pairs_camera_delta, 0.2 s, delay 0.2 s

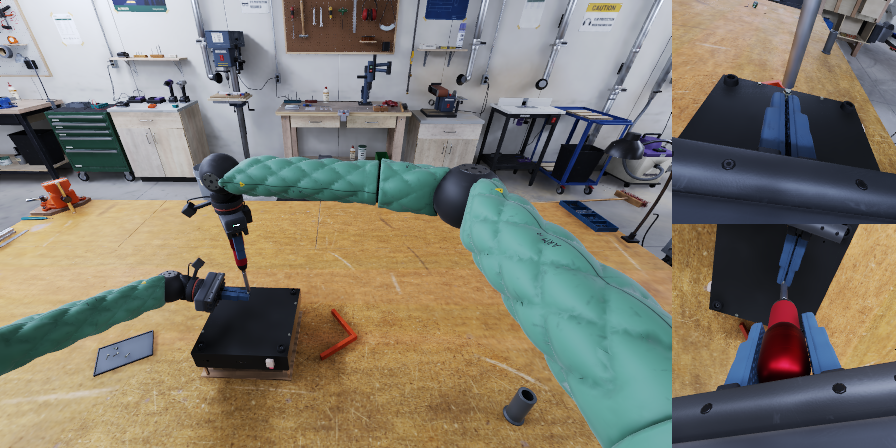R -249 66 742, 0 84 55, -49 -47 73, 35. L -260 205 831, 99 14 9, 0 55 -84, 2. Camera 1570, 0 -84 -54

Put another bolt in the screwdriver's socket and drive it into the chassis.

R: position x=+0 y=-1 z=-1 grip=-10 | L: position x=+1 y=-5 z=-2 grip=-2
